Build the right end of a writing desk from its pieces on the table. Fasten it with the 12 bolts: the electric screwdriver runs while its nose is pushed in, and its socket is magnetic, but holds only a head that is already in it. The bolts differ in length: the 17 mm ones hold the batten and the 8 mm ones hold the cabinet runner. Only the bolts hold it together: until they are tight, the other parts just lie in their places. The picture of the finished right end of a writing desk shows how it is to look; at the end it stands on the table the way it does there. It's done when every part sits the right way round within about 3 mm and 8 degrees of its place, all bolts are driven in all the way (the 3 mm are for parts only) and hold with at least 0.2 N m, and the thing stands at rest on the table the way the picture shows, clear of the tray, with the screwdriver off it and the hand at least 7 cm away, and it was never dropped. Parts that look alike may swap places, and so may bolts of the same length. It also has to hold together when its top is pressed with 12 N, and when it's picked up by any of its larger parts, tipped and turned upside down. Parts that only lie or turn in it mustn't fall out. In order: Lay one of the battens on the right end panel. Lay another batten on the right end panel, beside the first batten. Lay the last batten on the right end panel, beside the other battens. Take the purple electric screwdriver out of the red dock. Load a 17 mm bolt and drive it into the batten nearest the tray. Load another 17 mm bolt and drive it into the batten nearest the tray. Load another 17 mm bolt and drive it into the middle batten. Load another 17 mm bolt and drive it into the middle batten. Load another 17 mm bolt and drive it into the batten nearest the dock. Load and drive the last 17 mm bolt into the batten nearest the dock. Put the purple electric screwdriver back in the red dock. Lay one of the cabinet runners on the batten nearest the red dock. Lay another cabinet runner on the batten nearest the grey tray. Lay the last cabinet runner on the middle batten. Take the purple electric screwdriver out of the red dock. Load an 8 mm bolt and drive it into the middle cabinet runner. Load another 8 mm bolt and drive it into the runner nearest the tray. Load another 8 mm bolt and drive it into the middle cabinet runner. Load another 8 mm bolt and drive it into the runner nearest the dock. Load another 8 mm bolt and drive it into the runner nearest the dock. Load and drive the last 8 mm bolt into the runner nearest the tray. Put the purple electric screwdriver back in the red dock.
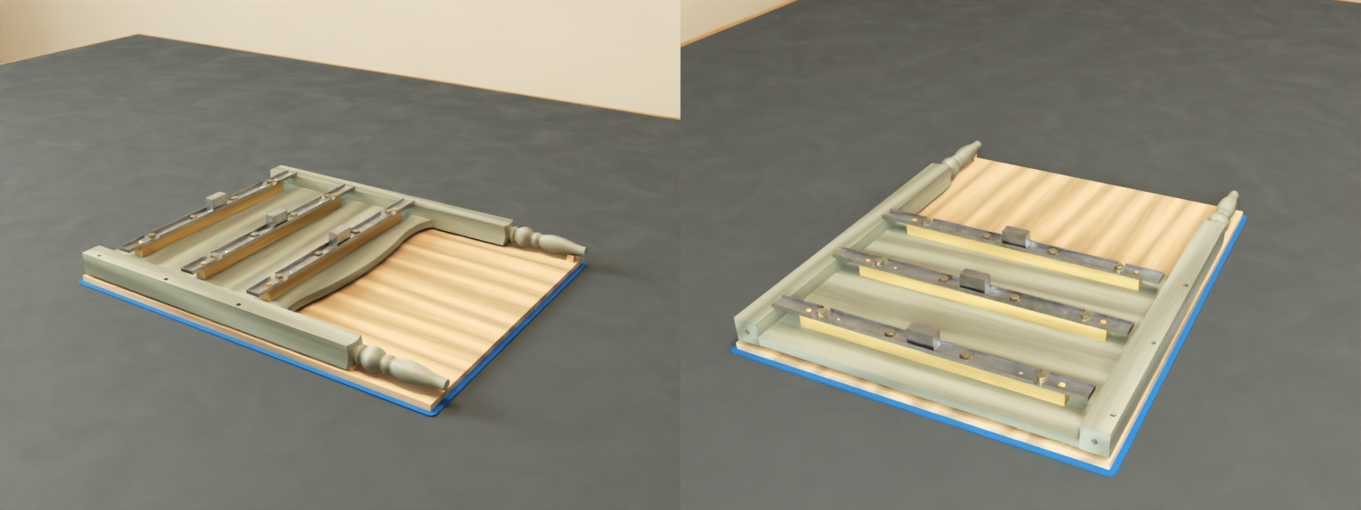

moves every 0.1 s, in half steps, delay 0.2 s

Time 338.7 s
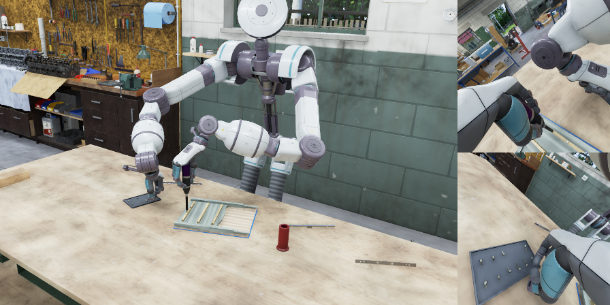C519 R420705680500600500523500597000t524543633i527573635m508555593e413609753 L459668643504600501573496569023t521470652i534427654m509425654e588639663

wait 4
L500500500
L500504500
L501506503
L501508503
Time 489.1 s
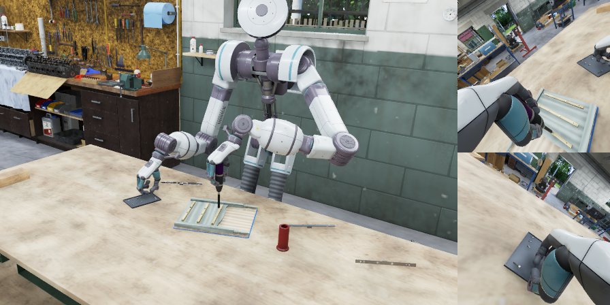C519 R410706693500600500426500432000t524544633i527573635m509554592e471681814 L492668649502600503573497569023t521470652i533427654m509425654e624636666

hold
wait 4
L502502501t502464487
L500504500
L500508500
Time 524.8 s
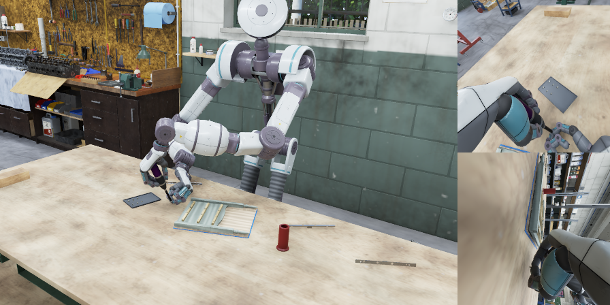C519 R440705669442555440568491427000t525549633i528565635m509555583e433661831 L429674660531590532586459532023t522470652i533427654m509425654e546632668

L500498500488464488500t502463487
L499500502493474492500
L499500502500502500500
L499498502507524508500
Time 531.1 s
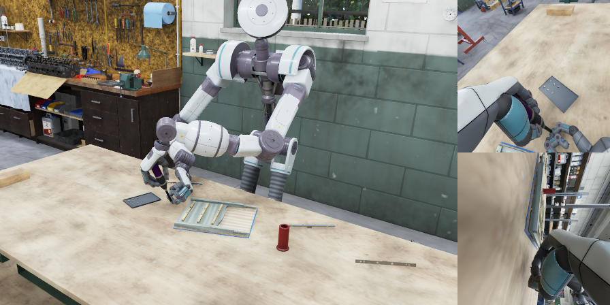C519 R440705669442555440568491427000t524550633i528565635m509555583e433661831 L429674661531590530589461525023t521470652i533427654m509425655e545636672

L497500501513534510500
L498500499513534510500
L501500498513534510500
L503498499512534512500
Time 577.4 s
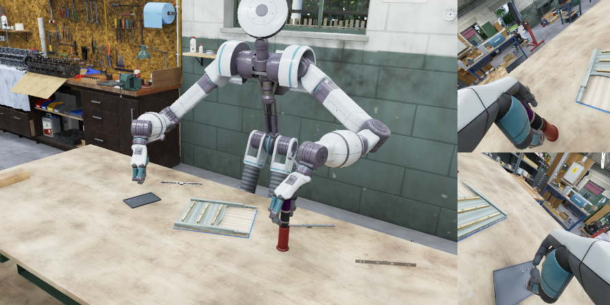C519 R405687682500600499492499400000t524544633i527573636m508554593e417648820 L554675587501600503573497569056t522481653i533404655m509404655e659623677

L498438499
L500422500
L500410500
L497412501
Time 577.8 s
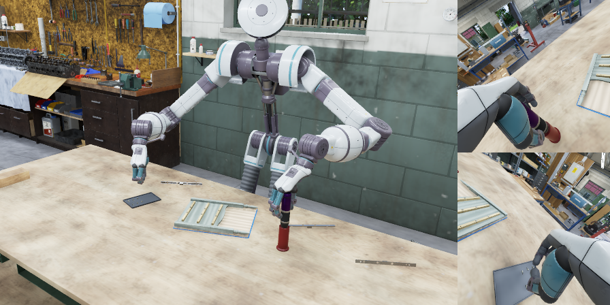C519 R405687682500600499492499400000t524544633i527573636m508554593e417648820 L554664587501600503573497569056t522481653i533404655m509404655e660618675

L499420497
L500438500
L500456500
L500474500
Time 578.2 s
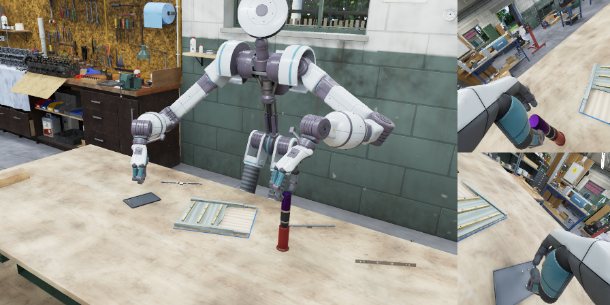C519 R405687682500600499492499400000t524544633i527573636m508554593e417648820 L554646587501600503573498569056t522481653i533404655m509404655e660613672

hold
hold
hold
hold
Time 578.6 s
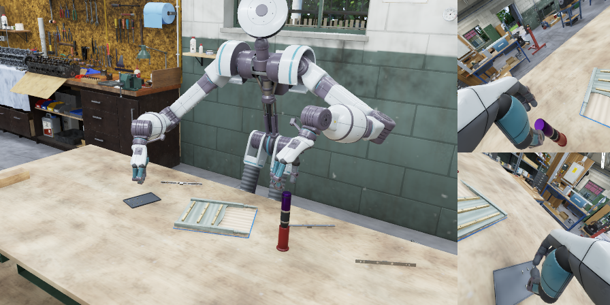C519 R405687682500600499492499400000t524544633i527573636m508554593e417648820 L554642587501600503573497569056t522481653i533404655m509404655e660612671

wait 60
B500502500
B500506500
B500510500
B500513500
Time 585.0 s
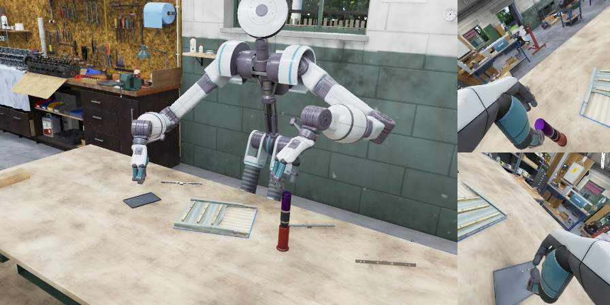C519 R405687681500600499492499400000t524544633i527573636m508554593e418648819 L554641587501600503573497569056t522481653i533404655m509404655e661612670

B500516500
B500519500
B500522500
B500525501
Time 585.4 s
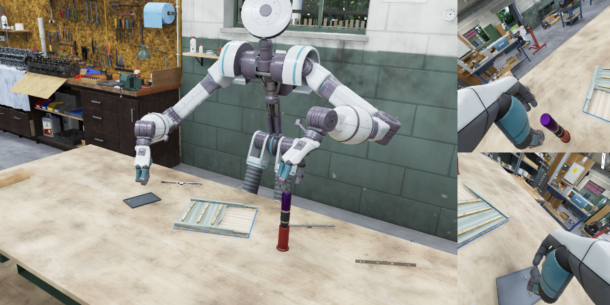C519 R411687678500600499492499400000t524544633i527573636m508554593e423648815 L560642583501600503573497569056t522481653i533404655m509404655e666612667

B500528501
B500530500
B500532500
B500534500
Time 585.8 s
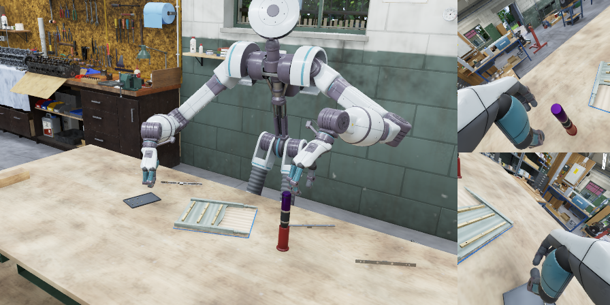C519 R420687671500600499492499400000t524544633i527573636m508554593e433648809 L570642576501600503573497569056t522481653i533404655m509404655e676612660

B501536500
B501537500
B500538501
B500540501
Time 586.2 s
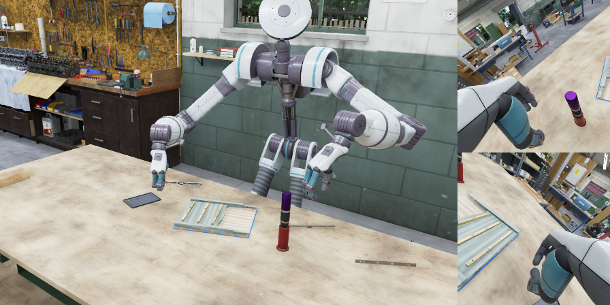C519 R431686663500600499492499400000t524544633i527573636m508554593e442648802 L580641569501600503573497569056t522481653i533404655m509404655e685612654

B500540500
B500540500
B500540501
B500540501
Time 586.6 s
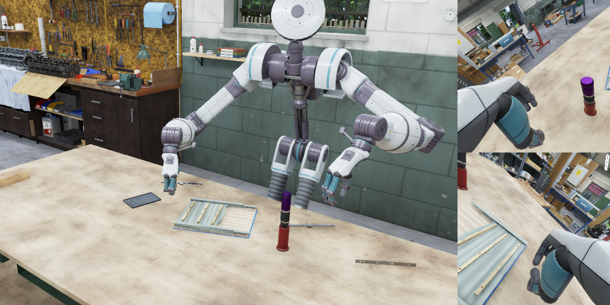C519 R447686652500600499492499400000t524544633i527573636m508554593e459648790 L597642558501600503573497569056t522481653i533404655m509404655e702612642

B500539500
B500538500
B500537500
B500536500
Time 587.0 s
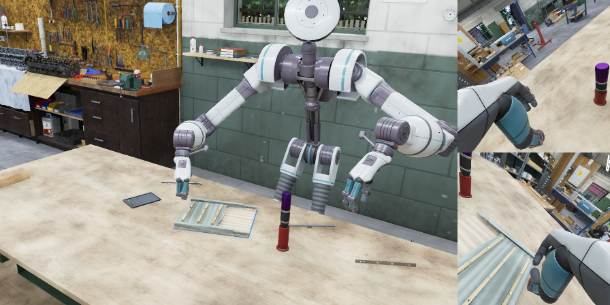C519 R459687644500600499492499400000t524544633i527573636m508554593e469648783 L609642549501600503572497569056t522481653i533404655m509404655e713612635

B500534500
B500532501
B500529501
B501527500
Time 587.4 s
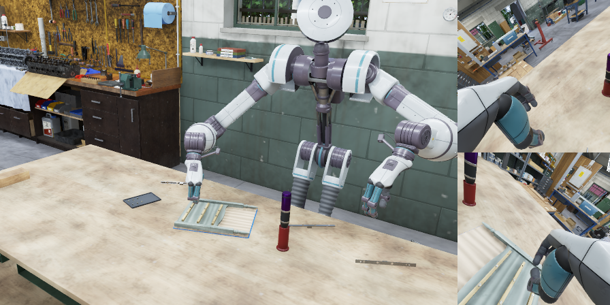C519 R473687634500600499492499400000t524544633i527573636m508554593e485648772 L623642540500600503572497569056t522481653i533404655m509404655e729612625

B501524500
B500521500
B500518500
B500515500
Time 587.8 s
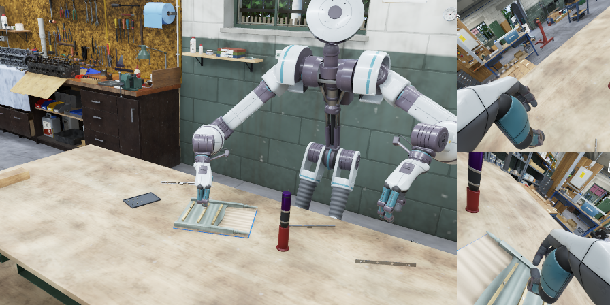C519 R481686628500600499493499400000t524544633i527573636m508554593e491648767 L631642535500600503572497569056t522481653i533404655m509404655e735612620

B500512500
B500509500
B500505500
hold
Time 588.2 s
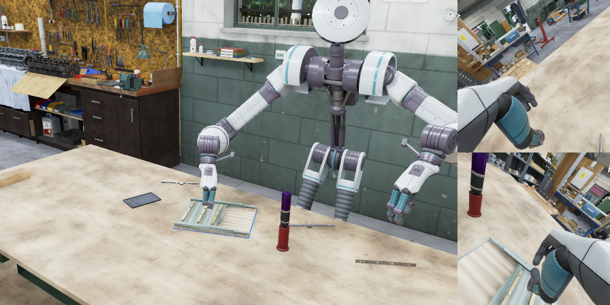C519 R486686625500600499493499400000t524544633i527573636m508554593e497648763 L636642531500600503572497569056t522481653i533404655m509404655e741612616

hold
hold
hold
hold
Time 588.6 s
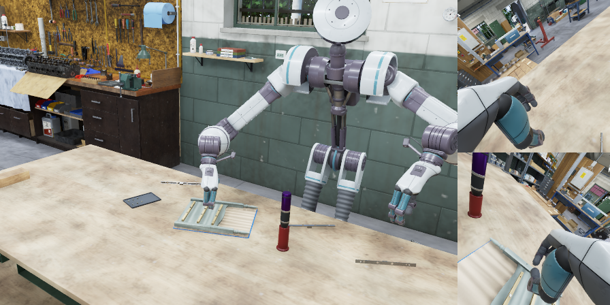C519 R486687625500600499493499400000t524544633i527573636m508554593e498648763 L636642531501600503572497569056t522481653i533404655m509404655e742612615

hold
hold
hold
hold
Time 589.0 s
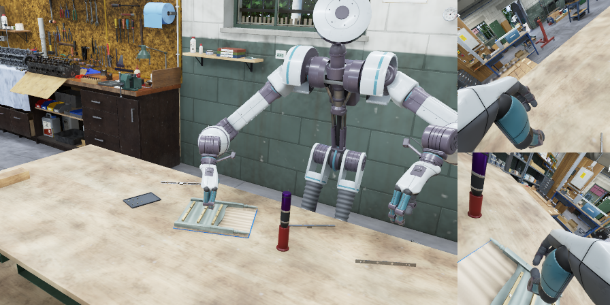C519 R486687625500600499493499400000t524544633i527573636m508554593e498648763 L636642531501600503572497569056t522481653i533404655m509404655e742612615

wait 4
Rt500499500i500501500
R504492502t500495500i499504500
R508484501i499505500
R522478510500498500500
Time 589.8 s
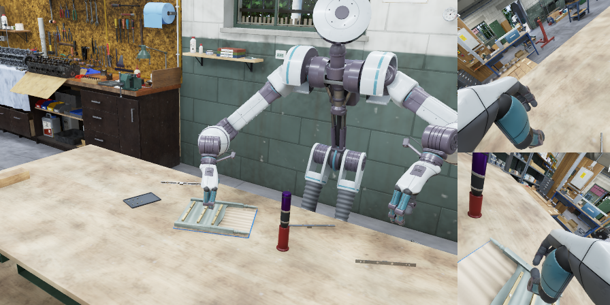C519 R486686625500600499493499400000t524544633i527573636m508554593e498648763 L636642531501600503572497569056t522481653i533404655m509404655e742612615

R537480519
R555486534500496500500
R568494544500494500500
R577504552500492500500
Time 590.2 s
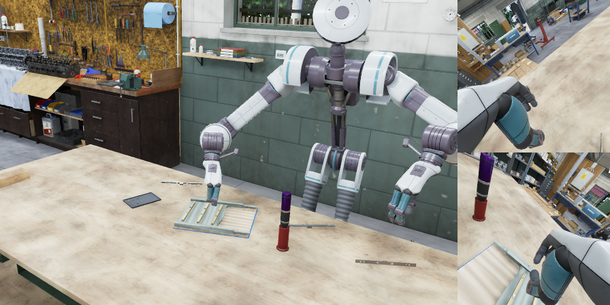C519 R491683627500600499493499400006t524539633i526578636m508554593e498648765 L636642531501600503572497569056t522481653i533404655m509404655e742612615

R584512553501490498500
R588514549501490498500
R589514540503492499500
R593514533503492499500
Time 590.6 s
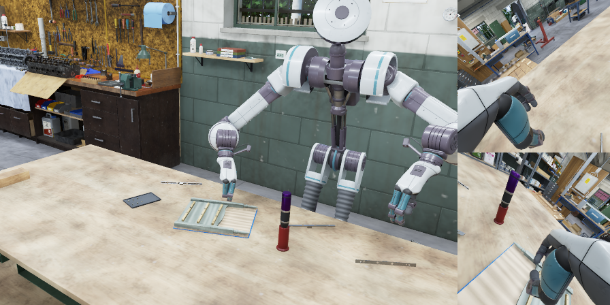C519 R509683639500600499500499400007t524539633i526578636m508554593e501649778 L636642531500600503572497569056t522481653i533404655m509404655e742612615

R597514524500490500500
R600516512500488500500
R597514500501488498500
R595516484503490499500
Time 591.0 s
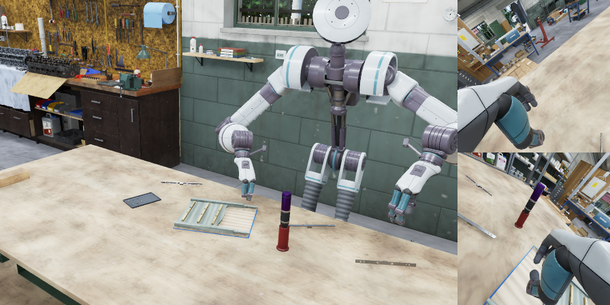C519 R529686645499600499506499400007t524539633i526578636m508554593e506654781 L636642531501600503572497569056t522481653i533404655m509404655e742612615

R595516470500490500500
R591516458500490500500
R585514448500490500500
R577512436500490500500
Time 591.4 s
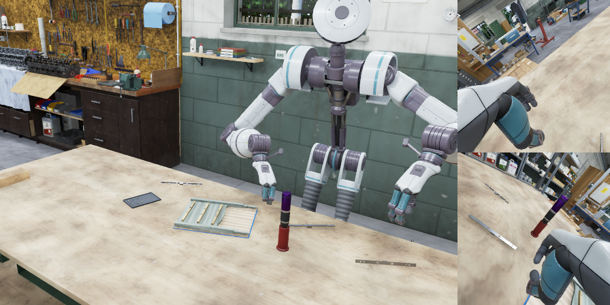C519 R547689642500600500513500401007t524539633i526578636m508554593e512660775 L636642531501600503572497569056t522481653i533404655m509404655e742612615

R571512431501490498500
R567512425500490500500
R561512422500492500500
R555510426498494499500
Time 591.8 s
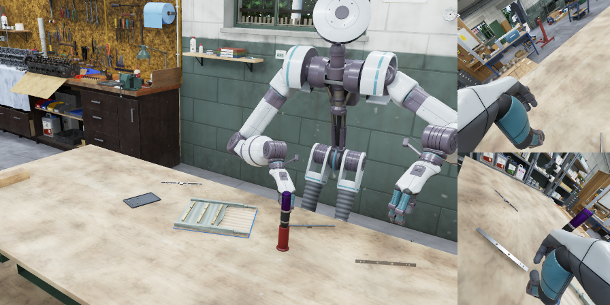C519 R564692630500600500520500402007t524539633i526578636m508554593e520667759 L636642531501600503572497569056t522481653i533404655m509404655e742612615

R548506434498494499500
R536506450
R521504468498496499500
R511502485
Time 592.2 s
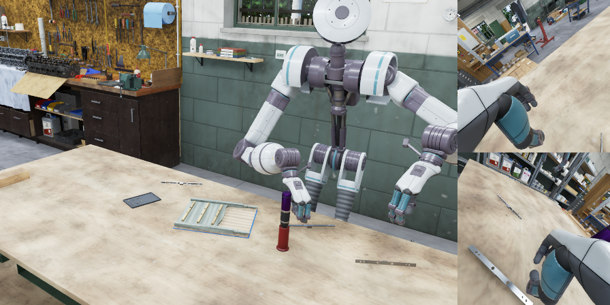C519 R576695614500600501526501403007t524539633i526578636m508554593e528670741 L636642531501600503572497569056t522481653i533404655m509404655e742612615

hold
hold
hold
hold
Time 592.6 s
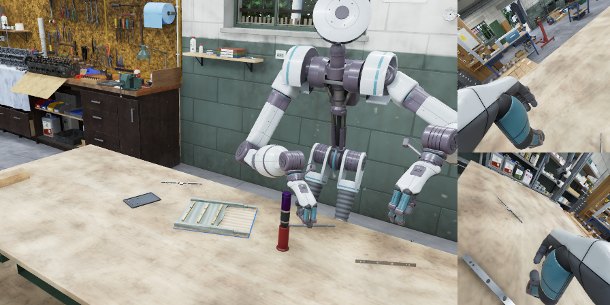C519 R579695610500600500527500404007t524539633i526578636m508554593e530670737 L636642531501600503572497569056t522481653i533404655m509404655e742612615

hold
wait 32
Rt503501501i500503502m500500501
Rt527515502i498519509m499501516
Rt551534495i500559508m497529551
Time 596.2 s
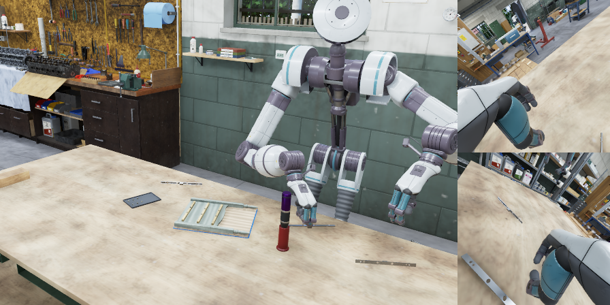C519 R579695610500600500527500404007t525539633i526578636m508554593e530670737 L636642531501600503572497569056t522481653i533404655m509404655e742612615

Rt556555479i503581493m497590557
Rt534565463i510572480m499627520
Rt502560460i510539480m500604488
R500500500t486540471i509513490m501551475
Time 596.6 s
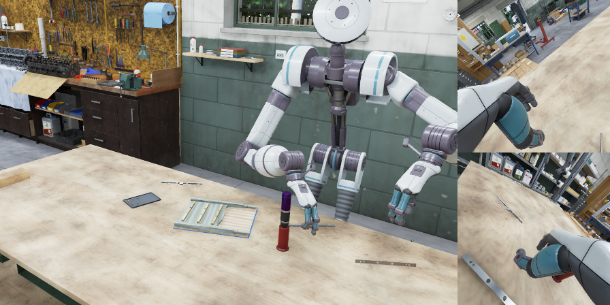C519 R579695610500600500527500404028t581578625i526647642m505606655e530670737 L636642531501600503572497569056t522481653i533404655m509404655e742612615

Rt488518487i505509491m501515487
Rt493507496m500508492
Rt497501501
R501500503m500503497
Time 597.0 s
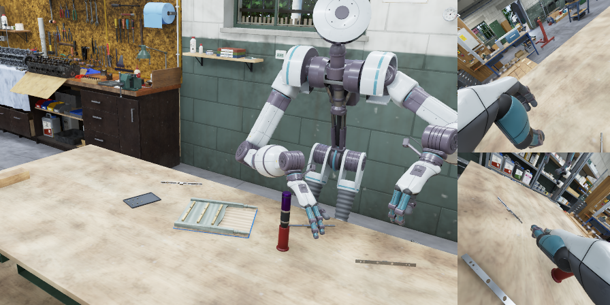C519 R579695610500600500527500404033t575628590i537675621m506687629e531670737 L636642531501600503572497569056t522481653i533404655m509404655e742612615

R500502511t499500501
R499504526500498500500t498501501
R497508545500494500500
R496510562500492500500
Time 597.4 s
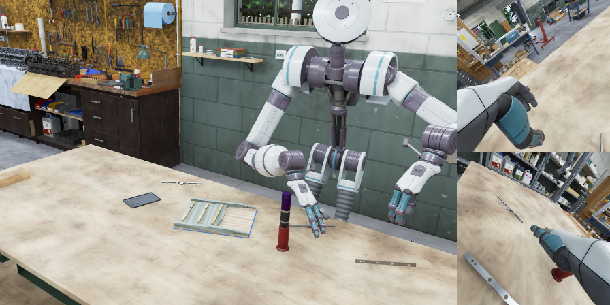C519 R579695613500600500528500404035t574628591i537677620m506690626e530670739 L636642531500600503572497569056t522481653i533404655m509404655e742612615

R495514579500490500500t499500500
R497514589500488500500
R497516593502488501500
R498514591503488499500
